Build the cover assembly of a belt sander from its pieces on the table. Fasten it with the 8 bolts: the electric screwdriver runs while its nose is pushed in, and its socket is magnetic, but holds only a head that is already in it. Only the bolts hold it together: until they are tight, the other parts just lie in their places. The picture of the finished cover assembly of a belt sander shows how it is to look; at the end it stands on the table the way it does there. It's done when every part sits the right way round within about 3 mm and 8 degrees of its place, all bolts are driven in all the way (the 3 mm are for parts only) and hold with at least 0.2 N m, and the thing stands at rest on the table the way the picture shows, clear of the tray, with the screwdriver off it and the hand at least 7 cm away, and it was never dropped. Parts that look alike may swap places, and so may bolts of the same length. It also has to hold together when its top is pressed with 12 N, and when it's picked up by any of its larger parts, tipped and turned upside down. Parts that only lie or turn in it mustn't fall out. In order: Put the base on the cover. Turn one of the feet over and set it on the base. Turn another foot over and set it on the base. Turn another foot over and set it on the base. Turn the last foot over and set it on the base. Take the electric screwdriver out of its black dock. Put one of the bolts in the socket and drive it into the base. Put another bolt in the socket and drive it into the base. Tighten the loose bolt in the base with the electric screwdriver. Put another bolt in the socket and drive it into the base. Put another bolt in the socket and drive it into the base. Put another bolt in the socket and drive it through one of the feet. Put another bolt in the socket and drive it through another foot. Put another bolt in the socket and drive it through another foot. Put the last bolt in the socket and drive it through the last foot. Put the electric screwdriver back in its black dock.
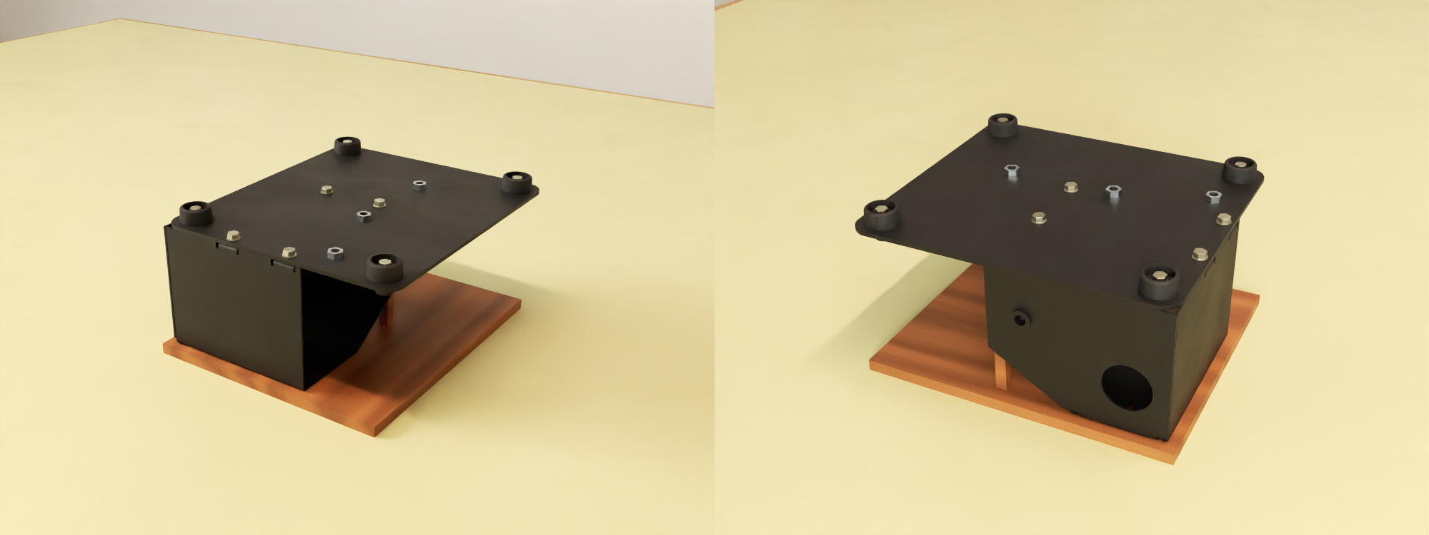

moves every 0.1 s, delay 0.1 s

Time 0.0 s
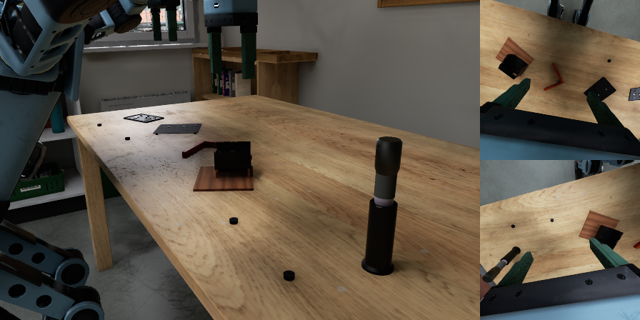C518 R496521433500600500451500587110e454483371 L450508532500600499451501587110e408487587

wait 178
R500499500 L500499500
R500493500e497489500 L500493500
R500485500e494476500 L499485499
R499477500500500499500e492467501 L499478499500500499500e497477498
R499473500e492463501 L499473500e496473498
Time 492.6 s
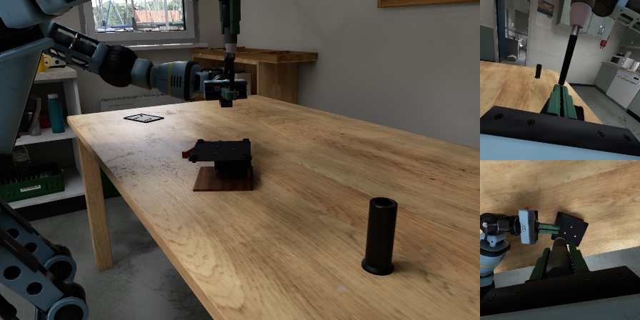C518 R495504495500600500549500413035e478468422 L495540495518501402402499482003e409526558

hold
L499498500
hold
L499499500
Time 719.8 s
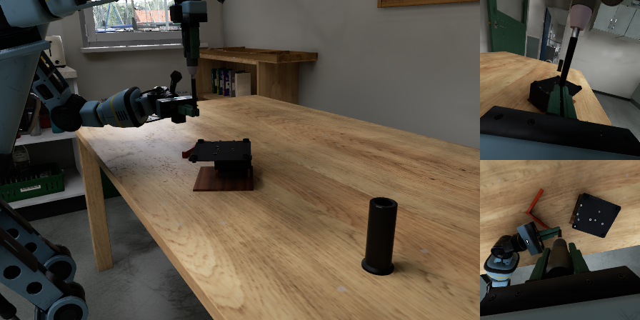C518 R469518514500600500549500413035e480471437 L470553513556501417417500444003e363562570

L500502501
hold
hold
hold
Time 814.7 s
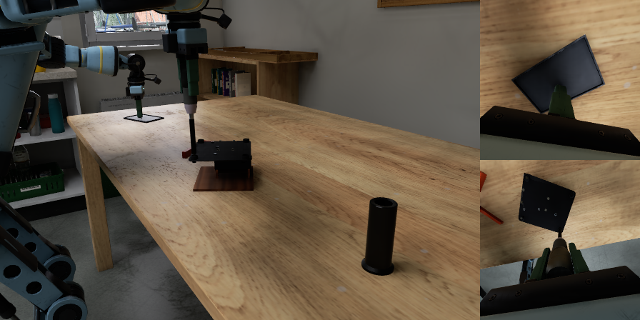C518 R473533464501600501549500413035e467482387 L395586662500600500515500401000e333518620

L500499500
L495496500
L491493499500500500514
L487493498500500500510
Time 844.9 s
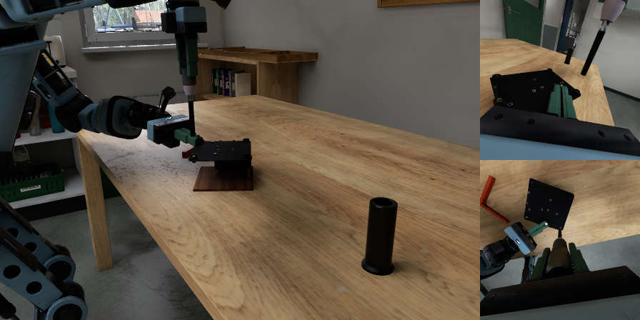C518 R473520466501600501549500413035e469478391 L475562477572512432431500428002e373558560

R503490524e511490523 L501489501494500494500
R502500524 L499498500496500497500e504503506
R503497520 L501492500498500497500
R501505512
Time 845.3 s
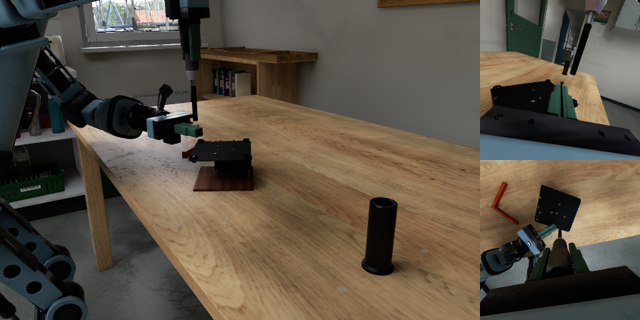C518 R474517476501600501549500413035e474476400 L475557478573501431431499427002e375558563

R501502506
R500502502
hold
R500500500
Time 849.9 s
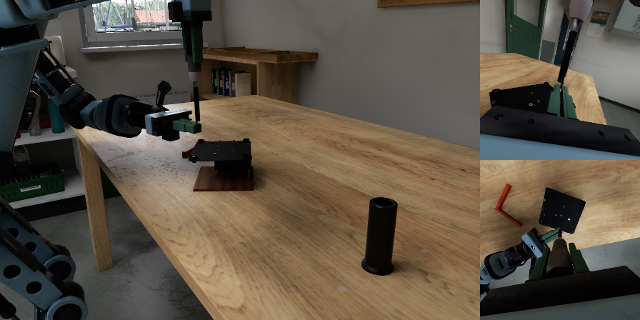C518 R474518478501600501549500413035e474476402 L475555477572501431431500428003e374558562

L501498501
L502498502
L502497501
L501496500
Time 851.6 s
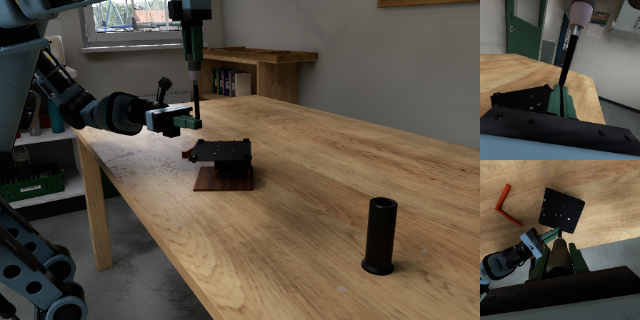C518 R474517478501600501549500413035e474476402 L475553478572501431431500428003e374558562

L500502501
hold
hold
hold
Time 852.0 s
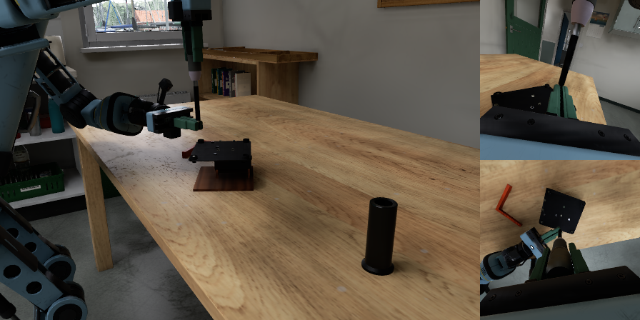C518 R474518478501600501549500413035e474476402 L475554478572501431431500428003e375558563

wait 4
L500500500500500500490
L500501500
L500503500
L499505500
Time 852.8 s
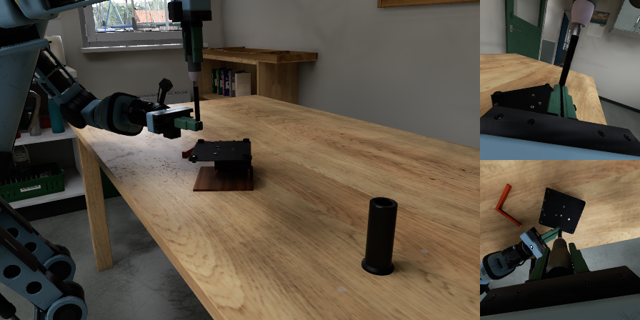C518 R474518478501600501549500413035e474476402 L475554478572501431431500428002e375558563

L499507500
L500506500
L500504500
L500502500500500500500
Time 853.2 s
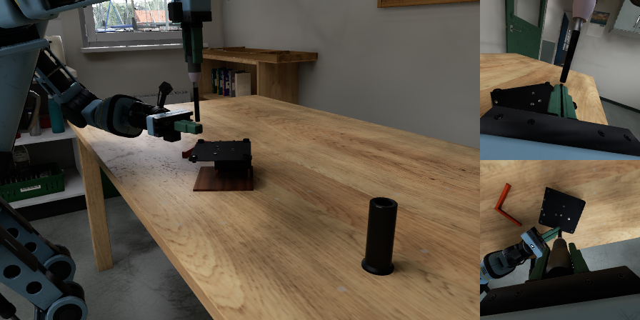C518 R474518478501600501549500413035e474476402 L475556478572501431431500428002e375557564

L500501500
hold
hold
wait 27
L500500500500500500509
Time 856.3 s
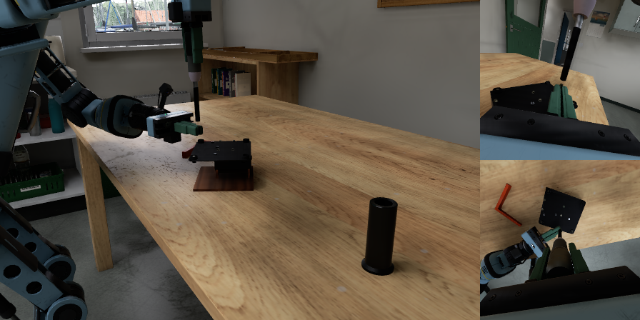C518 R474518478501600501549500413035e474476402 L475557478572501431431500428002e375557564

L500499501
L501497502
L501496502
L501497501
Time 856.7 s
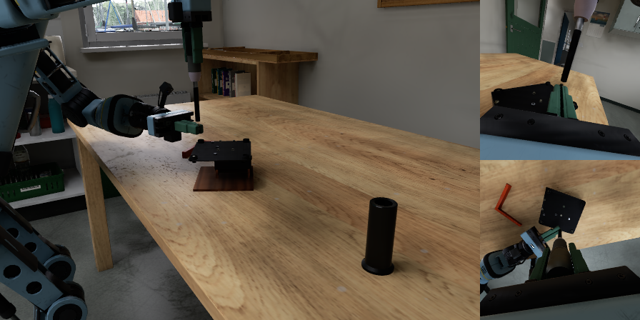C518 R474518478501600501549500413035e474476402 L476556478572501431431500428003e375557564

L500498501
hold
L500498500
L500496500
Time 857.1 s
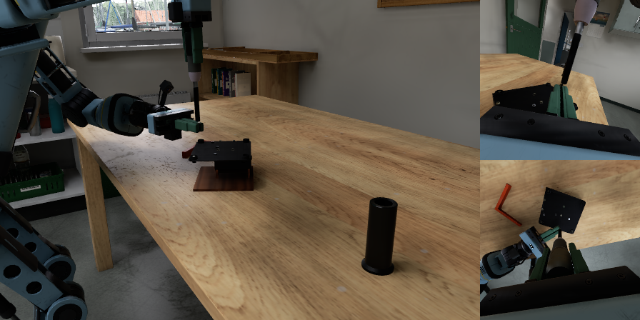C518 R474518478501600501549500413035e474476402 L476555479572501431431500428003e375557564

hold
L499499499
L498499498
L498497497
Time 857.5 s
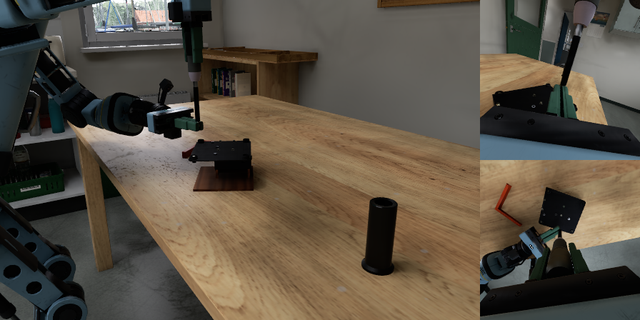C518 R474518478501600501549500413035e474476402 L475554478572501431431500428003e375558563

L499496498
L500495499
L500495499499500499509
hold
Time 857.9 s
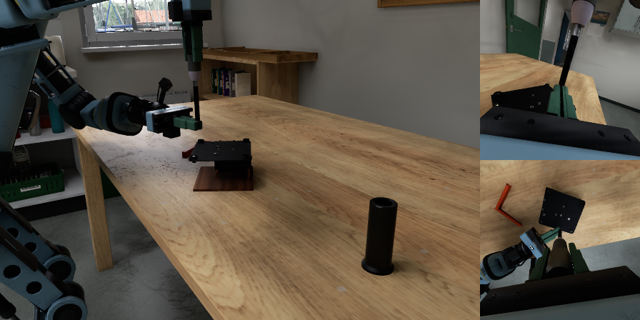C518 R474517478501600500549500413035e474476402 L475554478572501431431500427003e374558562

L500497500
hold
L500497501
hold
hold
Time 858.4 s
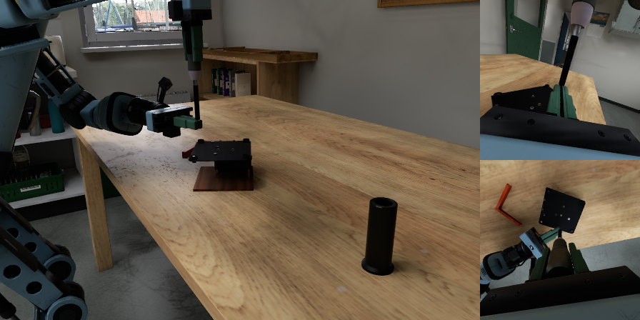C518 R474517478501600501549500413035e474476402 L475553478572501431431500428003e374558562

L499498500
hold
L498498499
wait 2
L500498499
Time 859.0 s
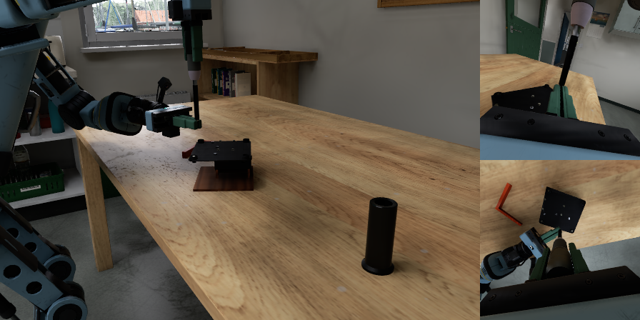C518 R474517478500600501549501413035e474476402 L475553478573501431431500427003e373559562

L500498498
L501498498
L501498499500500500500
L501498500
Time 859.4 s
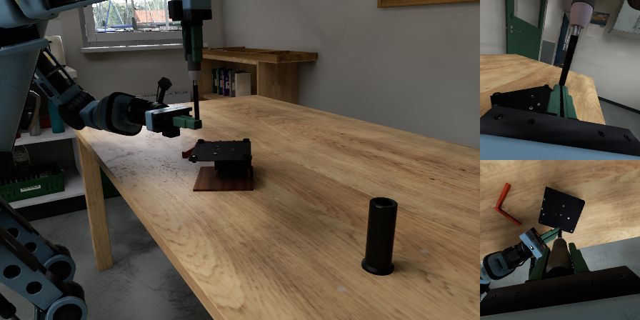C518 R474517478501600500549500413035e474475402 L475553477573501431431500427003e374559561

L501498500
hold
L501498501
hold
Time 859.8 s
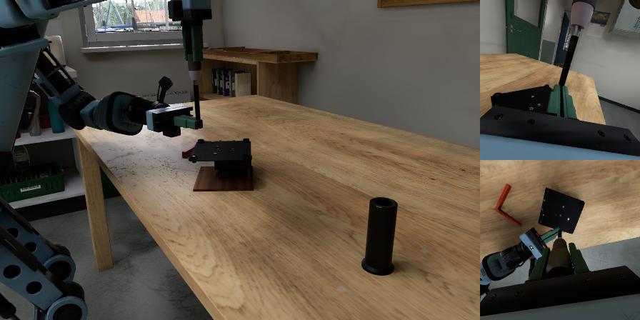C518 R475517478501600500549500413035e474475402 L475553478573502431431500427003e374558561

L500499501
L499501500
L498502500
L499502500
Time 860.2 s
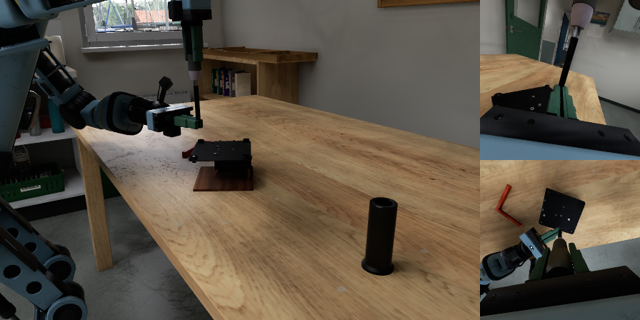C518 R474517478501600501549500413035e474476402 L475553478573501431431500427003e374558562

L500502500
hold
hold
hold
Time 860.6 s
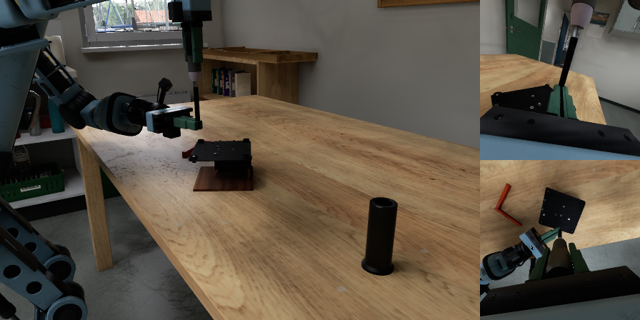C518 R474518478501600501549500413035e474476402 L475554478573501431431500427003e374558562

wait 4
L500501500
hold
L500502500
L499502500
L499502500
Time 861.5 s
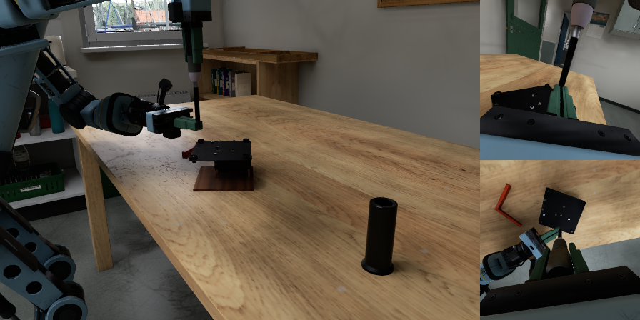C518 R474518478501600501549500413035e474476402 L475554478573500431431500427003e374558562

L500502500
hold
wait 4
L500501500
L499500500
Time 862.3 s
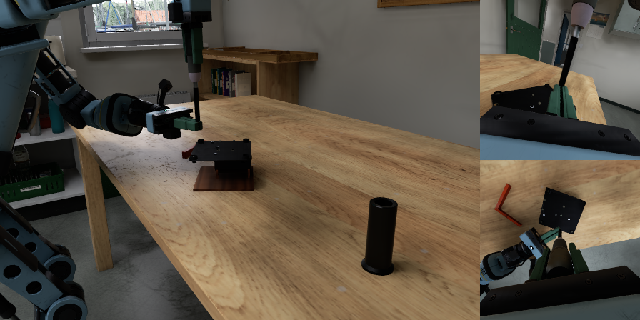C518 R474518478501600501549500413035e474476402 L475554478573500431431500427003e374558563

L499499500
L500498499
hold
L500498500
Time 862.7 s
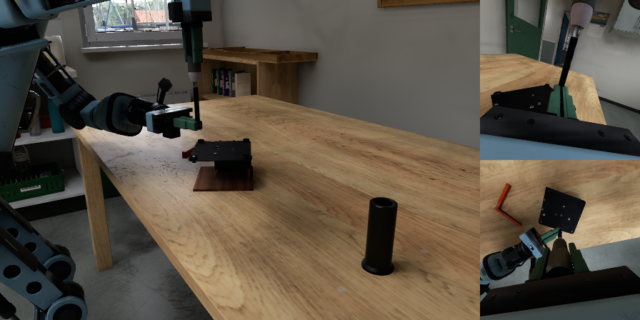C518 R474518478501600501549500413035e474476402 L475554478573501431431500427003e374558562

hold
L500499500
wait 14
L500500500500500500514
L500500500500500500511
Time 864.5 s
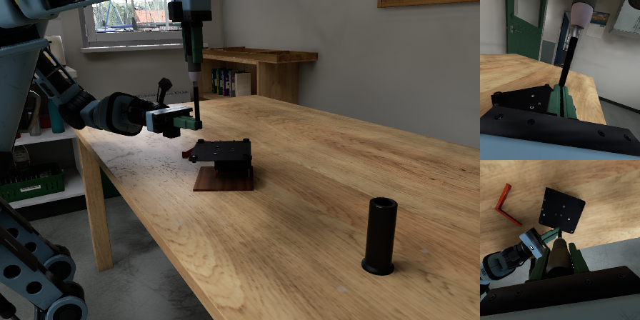C518 R474518478501600501549500413035e474476402 L475554478573501431431500427005e374558562

hold
hold
hold
hold
L499501501
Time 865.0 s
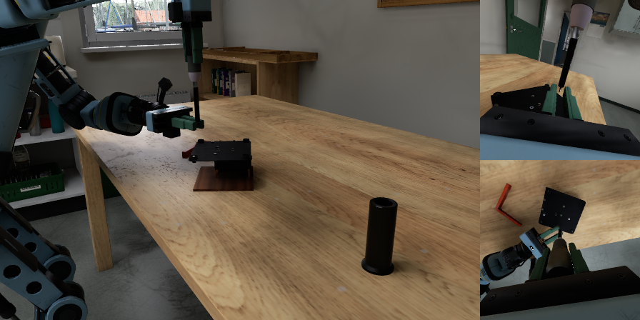C518 R474518478501600501549500413035e474476402 L475554478573501431431500427014e374558562

L497500503
R501499499 L492500507
R505499498 L487500512
R512500494 L484500515
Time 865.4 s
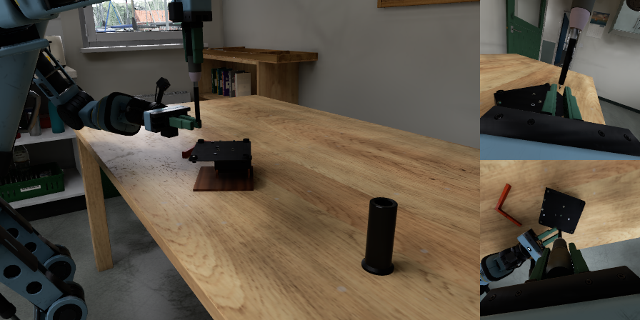C518 R475518478501600501549500413035e474476401 L472554481573501431431500427014e370559565

R521503489 L482500517
R530507484 L483500516
R537512481e494505486 L488500511
R540515480 L493500506
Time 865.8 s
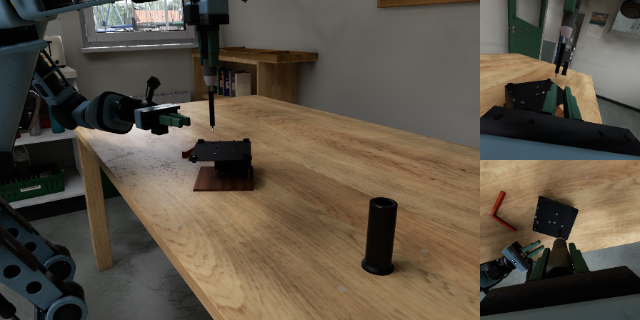C518 R488521471500600501549500413035e472478396 L465554487573501431431500427014e363560571

R537517481 L497499503
R530517484
R520514489
R510512494 L500500500
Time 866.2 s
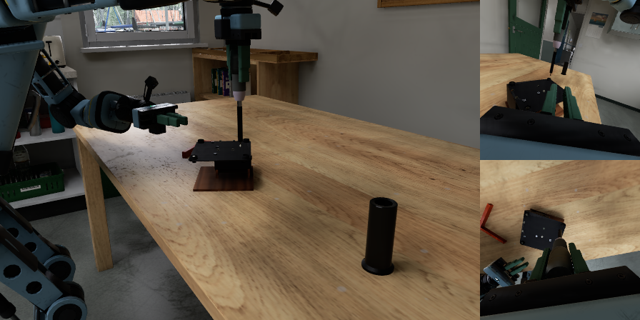C518 R501529464500600501549501413035e471482393 L464554488573501431431500427014e363560572

R504508498
R501504500
hold
hold
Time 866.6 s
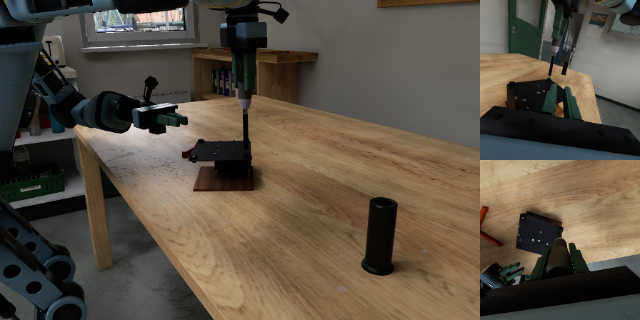C518 R502531464501600501549500413035e471483393 L464554488573501431431500427014e363560572

hold
hold
hold
hold
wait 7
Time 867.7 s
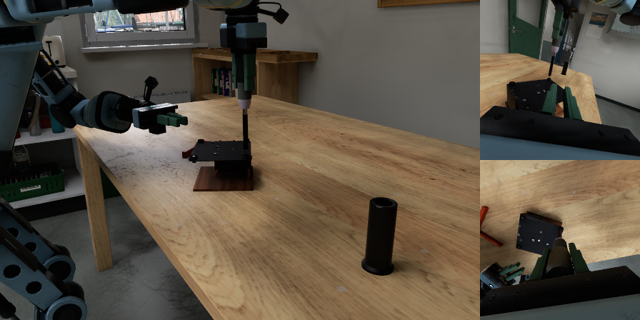C518 R502531464501600501549500413035e471483393 L464554488573501431431500427014e363560572

hold
hold
hold
hold
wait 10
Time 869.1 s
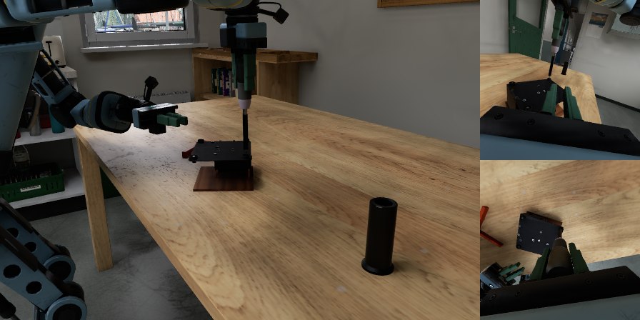C518 R502531464501600501549500413035e471483393 L464554488573501431431500427014e363560572

hold
hold
hold
hold
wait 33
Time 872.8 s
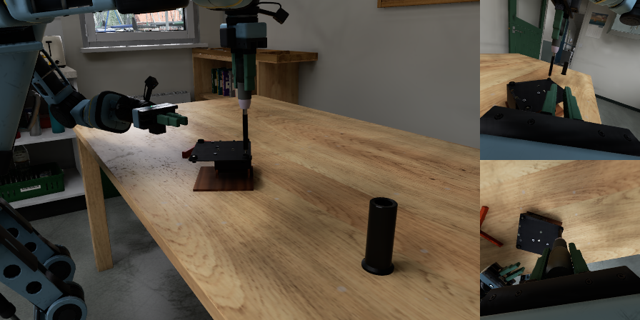C518 R502531464501600501549500413035e471483393 L464554488573501431431500427014e363560572

hold
hold
hold
hold
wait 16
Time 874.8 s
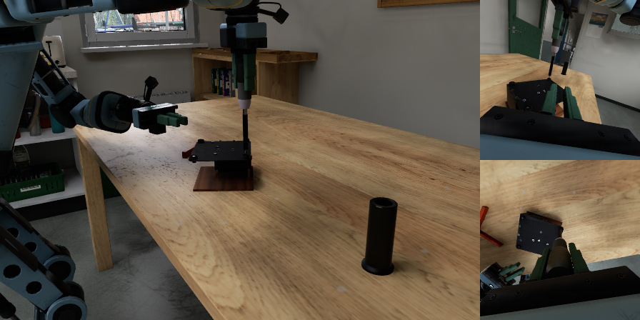C518 R502531464501600501549500413035e471483393 L464554488573501431431500427014e363560572

hold
hold
hold
hold
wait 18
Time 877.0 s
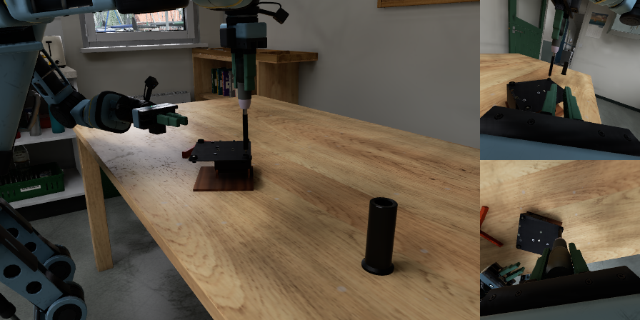C518 R502531464501600501549500413035e471483393 L464554488573501431431500427014e363560572

hold
hold
hold
hold
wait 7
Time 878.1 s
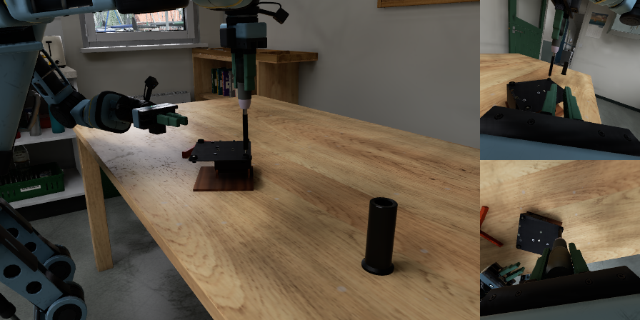C518 R502531464501600501549500413035e471483393 L464554488573501431431500427014e363560572

hold
hold
hold
hold
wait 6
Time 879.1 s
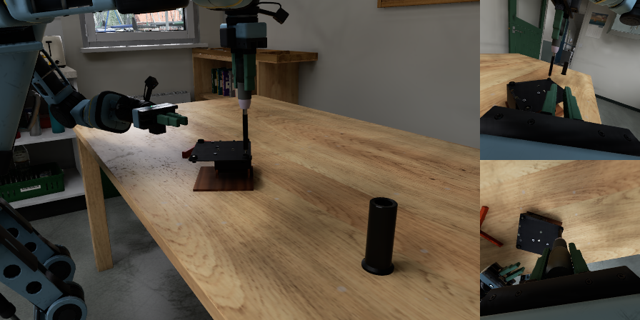C518 R502531464501600501549500413035e471483393 L464554488573501431431500427014e363560572

hold
hold
hold
hold
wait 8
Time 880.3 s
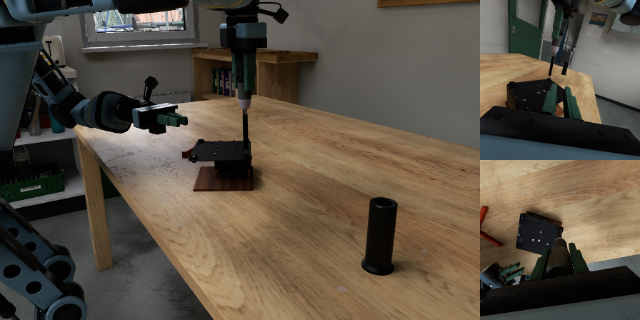C518 R502531464501600501549500413035e471483393 L464554488573501431431500427014e363560572

hold
hold
hold
hold
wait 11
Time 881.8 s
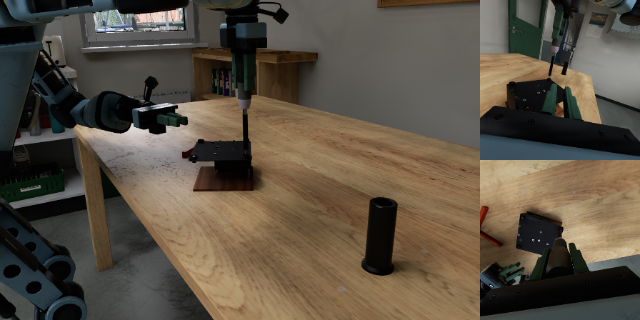C518 R502531464501600501549500413035e471483393 L464554488573501431431500427014e363560572

hold
hold
hold
hold
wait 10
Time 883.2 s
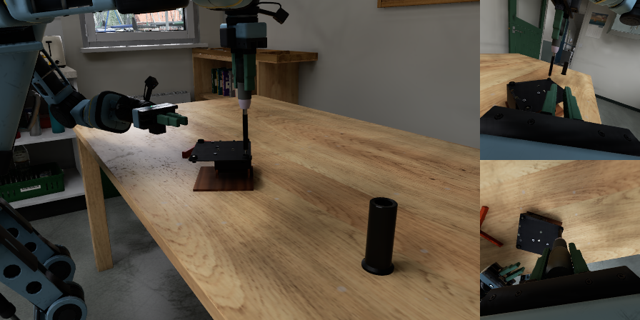C518 R502531464501600501549500413035e471483393 L464554488573501431431500427014e363560572

hold
hold
hold
hold
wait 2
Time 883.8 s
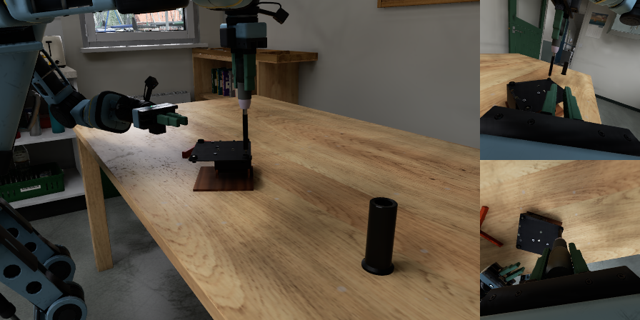C518 R502531464501600501549500413035e471483393 L464554488573501431431500427014e363560572

hold
hold
hold
hold
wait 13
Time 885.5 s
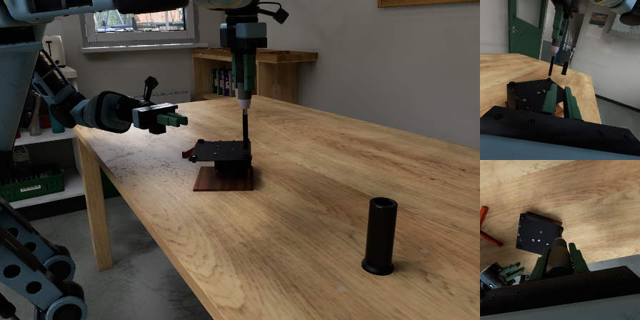C518 R502531464501600501549500413035e471483393 L464554488573501431431500427014e363560572

hold
hold
hold
hold
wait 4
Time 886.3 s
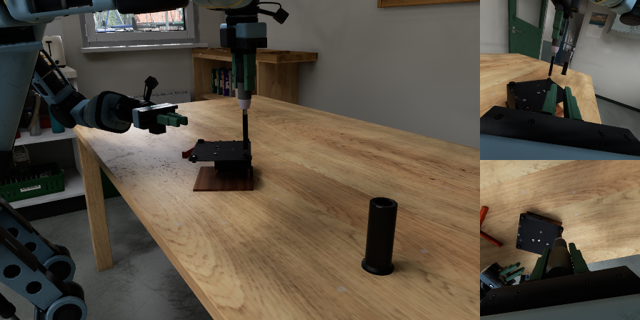C518 R502531464501600501549500413035e471483393 L464554488573501431431500427014e363560572

hold
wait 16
R500500500
hold
R499501499
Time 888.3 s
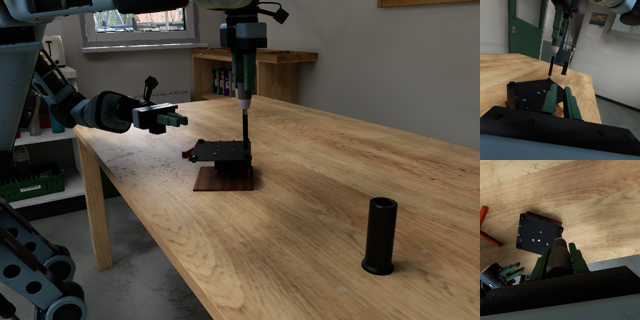C518 R502531464501600501549500413035e471483393 L464554488573501431431500427014e363560572

R499502499
hold
R500500500
R501501500
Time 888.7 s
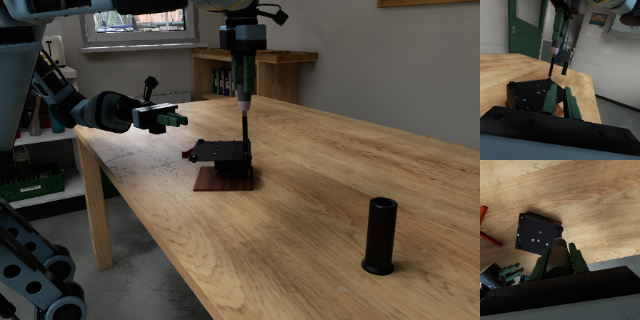C518 R502532464501600501549500413035e471483393 L464554488573501431431500427014e363560572

hold
R500501500
hold
R500501500
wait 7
R500499500
R500498500
R500497500
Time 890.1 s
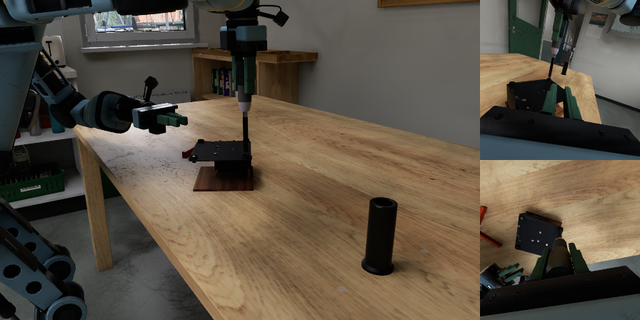C518 R502533464501600501549500413035e471483393 L464554488573501431431500427014e363560572

hold
R500499500
R500500500
R500501500
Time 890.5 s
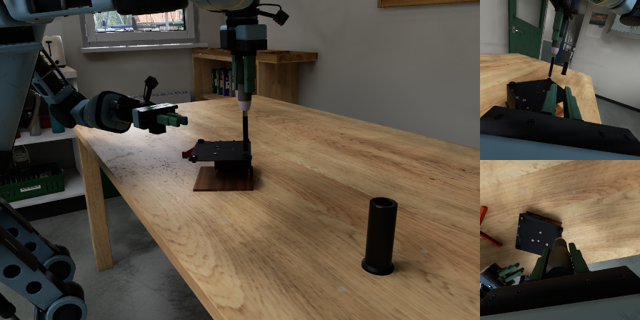C518 R502532464501600501549500413035e471483393 L464554488573501431431500427014e363560572

R500501500
R500501500
R500501500
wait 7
R500500500
R500498500
hold
R500497500
